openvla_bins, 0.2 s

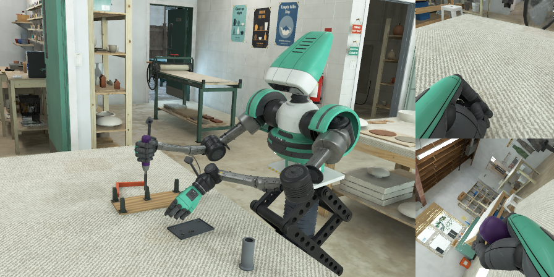R -179 37 1354, 69 11 -71, -72 5 -69, 0, tips 36 62 103, 20 35 71, 5 36 68, -9 32 63, -22 31 60. L -146 272 1396, -65 66 37, 30 -23 93, 0, tips 21 -44 81, 17 -47 124, 6 -43 74, -10 -40 66, -22 -39 60. Base. Camera 686, 5 -97 -25

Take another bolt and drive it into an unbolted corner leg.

128 128 128 128 128 128 0 128 128 128 128 128 128 128 128 128 128 128 128 128 128 128 128 128 128 128 128 128 0 128 128 128 128 128 128 128 128 128 128 128 128 128 128 128 134 100 128
